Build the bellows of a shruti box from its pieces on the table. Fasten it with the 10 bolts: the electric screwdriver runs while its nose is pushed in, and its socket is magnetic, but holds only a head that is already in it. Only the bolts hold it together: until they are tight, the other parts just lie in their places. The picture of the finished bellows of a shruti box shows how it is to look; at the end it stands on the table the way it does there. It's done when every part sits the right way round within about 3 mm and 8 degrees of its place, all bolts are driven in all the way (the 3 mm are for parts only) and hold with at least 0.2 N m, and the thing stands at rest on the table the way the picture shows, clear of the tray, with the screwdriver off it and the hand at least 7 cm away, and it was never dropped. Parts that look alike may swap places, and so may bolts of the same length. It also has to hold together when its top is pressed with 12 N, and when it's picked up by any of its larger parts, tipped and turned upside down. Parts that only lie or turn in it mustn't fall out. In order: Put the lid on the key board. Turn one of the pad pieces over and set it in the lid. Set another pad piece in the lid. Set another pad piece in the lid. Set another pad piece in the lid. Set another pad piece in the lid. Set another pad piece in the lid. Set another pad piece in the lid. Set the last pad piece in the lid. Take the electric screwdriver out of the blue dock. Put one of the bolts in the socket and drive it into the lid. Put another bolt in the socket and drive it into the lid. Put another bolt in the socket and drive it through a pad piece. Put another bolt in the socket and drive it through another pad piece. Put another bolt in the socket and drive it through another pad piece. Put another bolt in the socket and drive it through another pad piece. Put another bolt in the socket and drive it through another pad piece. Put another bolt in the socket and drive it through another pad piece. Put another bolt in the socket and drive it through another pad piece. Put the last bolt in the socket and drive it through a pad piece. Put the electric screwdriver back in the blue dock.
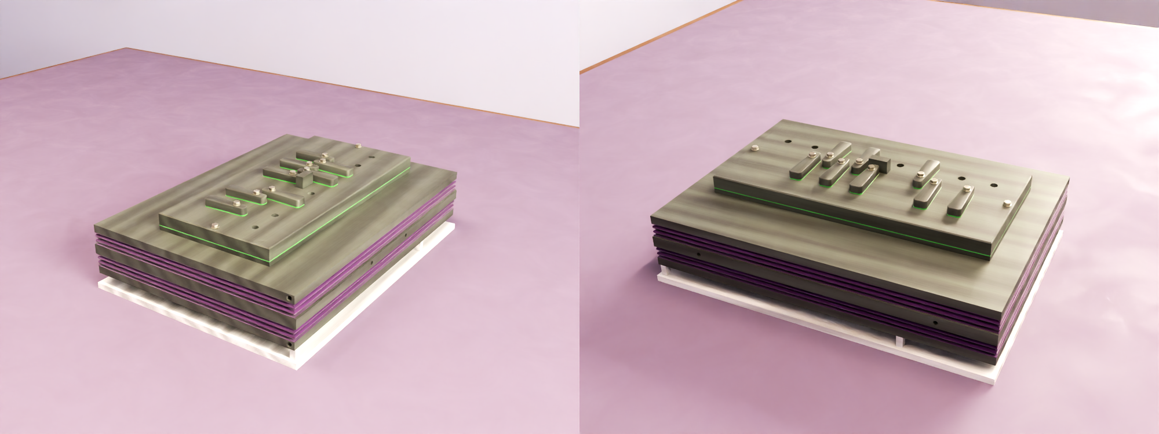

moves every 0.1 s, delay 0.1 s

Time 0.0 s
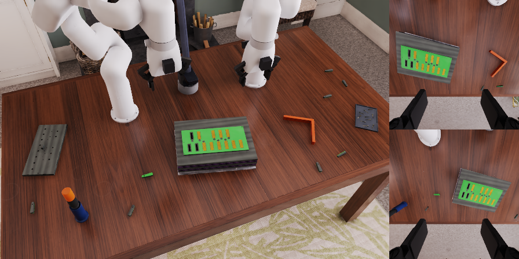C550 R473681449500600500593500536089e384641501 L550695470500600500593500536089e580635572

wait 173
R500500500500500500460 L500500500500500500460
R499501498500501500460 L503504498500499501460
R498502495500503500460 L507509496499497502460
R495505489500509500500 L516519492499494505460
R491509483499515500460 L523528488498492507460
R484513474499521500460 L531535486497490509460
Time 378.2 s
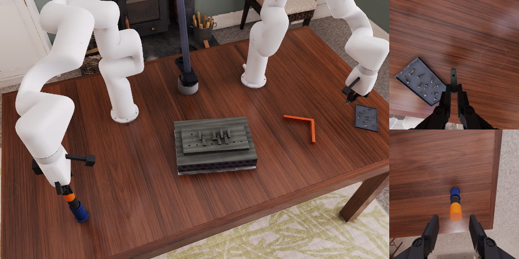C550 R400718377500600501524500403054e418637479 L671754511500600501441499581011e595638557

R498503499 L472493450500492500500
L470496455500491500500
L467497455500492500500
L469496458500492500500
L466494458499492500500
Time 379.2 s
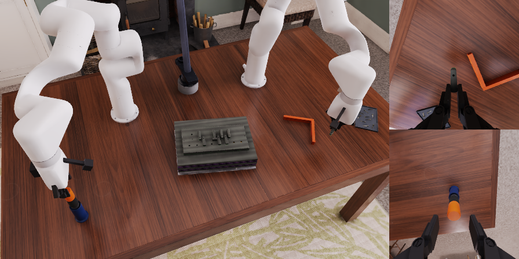C550 R398720375500600500520500402054e419637478 L637748463500600501419499559011e594639547

L453496474500492500500
L452495475499492500500
L450494476499492500500
L449494479500492500500e496501492
L448495481500492500500
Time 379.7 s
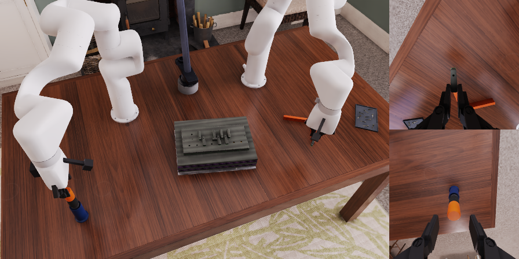C550 R398720375500600500520500402054e419637478 L615746449500600500412500548011e590639541

L445496483500492500500
L445496486500492500500
L448496490500492500500
L447496490500492501500
L447496491500493500500
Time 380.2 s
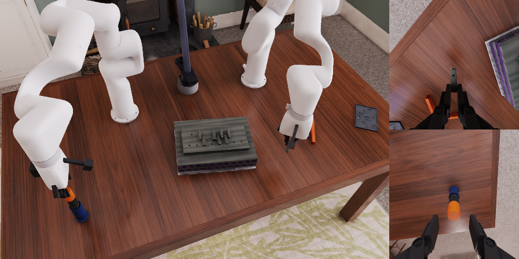C550 R398720375500600500520500402054e419637478 L584743440500600500405500533011e586640537

L446496494500493500500
L445496498500493500500
L446498502500492500500
L445497503500492500500
L446497506500492500500
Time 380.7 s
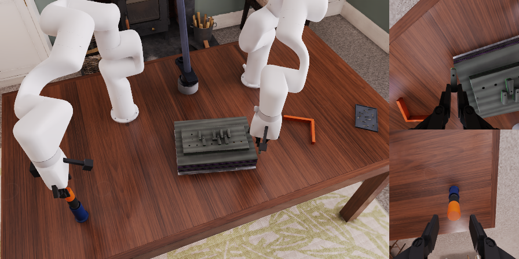C550 R398720375500600500520500402054e419637478 L560742437500600501402500521011e582641532

L447497508500492500500
L447497510499493500500e491502494
L446497512499493500500
L446499515500493500500
L447499517500493500500
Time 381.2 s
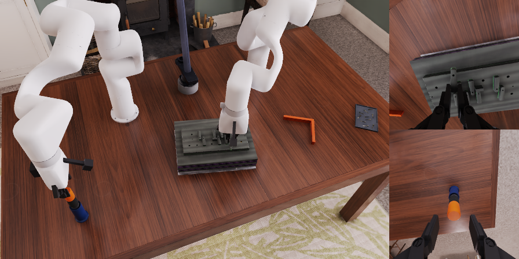C550 R398720375500600500520500402054e419637478 L529740441500600500400500505011e576641529

L449500521500492500500
L451500523500492501500
L455504524500493501500
L463509523500494500500
L474512517500496500500
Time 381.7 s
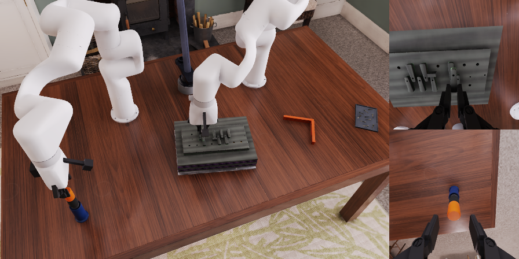C550 R398720375500600500520500402054e419637478 L502741452500600501400500492011e569642526

L484513511500497500500
L492511505
L495508503
L499504500
hold
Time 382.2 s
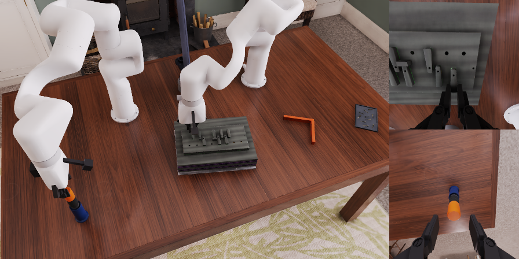C550 R398720375500600500520500402054e419637478 L494746457500600501401500487011e566644524

hold
hold
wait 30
L499500501500501500500
L499500501499502500500
L499502502499503500500
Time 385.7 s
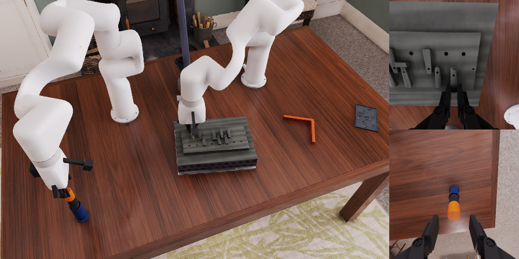C550 R398720375500600500520500402054e419637478 L494747457500600501401500487011e566644523

L500504501
L500506500
L500506500
L500505500
L500504500
